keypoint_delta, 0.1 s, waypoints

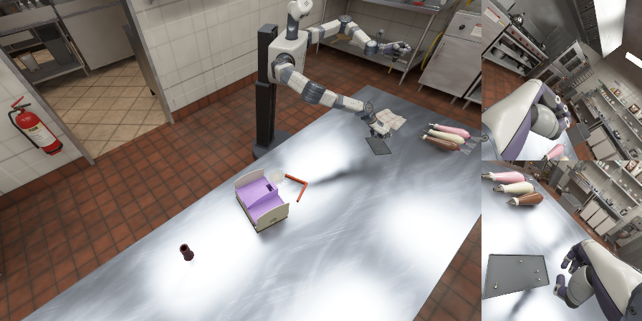R 729 972 971, 16 99 -6, 84 -17 -52, 4, tips 17 33 106, 18 60 108, 6 44 74, -10 40 66, -21 39 60. L 990 696 1447, 49 -2 -87, -87 5 -49, 0, tips 17 -32 122, 21 -40 122, 5 -34 118, -10 -39 75, -22 -37 73. Base. Camera 1075, -5 75 66, 100 7 0

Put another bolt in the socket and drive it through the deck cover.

R528535495478501508469507509t500500500i500500500m500500499r500500500l500500500 L499499499501502501501502501t507481494i495513492m500501498r500499491l500498487 B500500500
